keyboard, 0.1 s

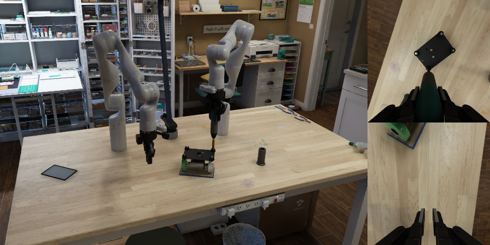R -148 730 1301, 0 100 -1, 36 0 -93, 15. L 159 596 1487, 0 100 -1, -69 1 73, 36. Camera 891, 0 39 92, 100 -1 0

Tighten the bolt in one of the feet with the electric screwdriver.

L> x36
